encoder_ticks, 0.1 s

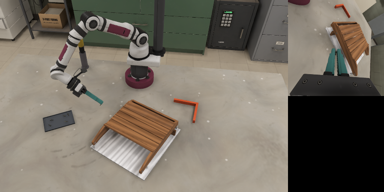R joints 49 51 90 4 98 -48, 312 -148 102, 6 78 -62, 75 38 55, 6. Camera 1177 185 997, -72 -10 -69, -13 99 0
2601,2633,3072,2099,3166,1507,6

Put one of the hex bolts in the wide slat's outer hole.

2619,2635,3172,2174,3196,1569,0
